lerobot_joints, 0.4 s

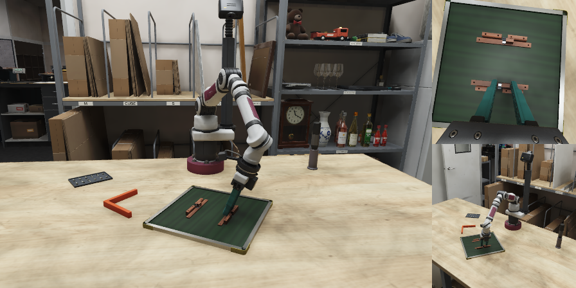R joints -12 60 71 -38 75 -60, 453 29 788, -17 -30 -94, -86 50 0, 31. Camera 1264 -126 1212, -96 13 -25, 13 99 2
{"j1.pos": -11.7, "j2.pos": 59.6, "j3.pos": 71.3, "j4.pos": -38.1, "j5.pos": 75.4, "j6.pos": -59.7, "grip.pos": 38}

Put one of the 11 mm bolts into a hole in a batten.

{"j1.pos": -11.0, "j2.pos": 57.1, "j3.pos": 72.3, "j4.pos": -38.6, "j5.pos": 77.5, "j6.pos": -61.1, "grip.pos": 38}
